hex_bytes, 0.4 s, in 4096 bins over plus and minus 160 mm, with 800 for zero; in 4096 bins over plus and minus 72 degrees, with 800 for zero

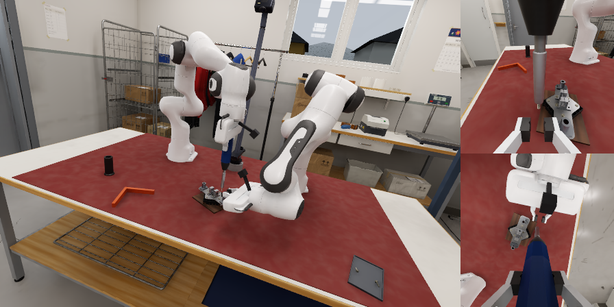R 26 264 793, 0 100 0, -33 0 -94, 34. L 53 452 774, -85 18 50, 51 0 86, 16. Camera 576, 5 35 94, 99 -13 0

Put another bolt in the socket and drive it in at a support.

6A14A78BD7FB805904B2A71AAA07E57CE7D880FEAC
